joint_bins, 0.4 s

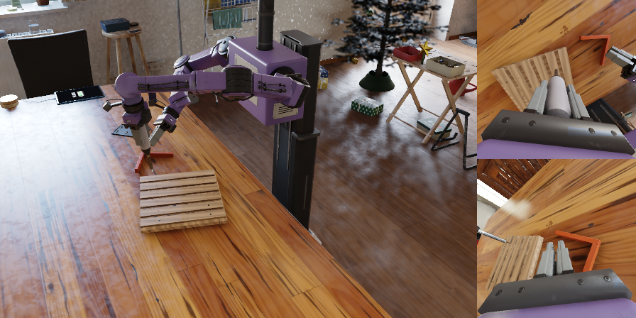R joints 46 55 107 128 -3 59 75, 504 -83 91, 73 39 -56, 13 -89 -44, 9. L joints 116 23 60 66 98 104 -39, 585 135 236, -14 -13 -98, -64 -74 19, 37. Torso joints 699. Base. Camera 883 1519 987, -37 -77 -52, -90 43 0

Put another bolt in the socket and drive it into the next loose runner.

125 146 150 122 190 133 167 25 141 165 113 158 108 108 174 74 128 128 128 128
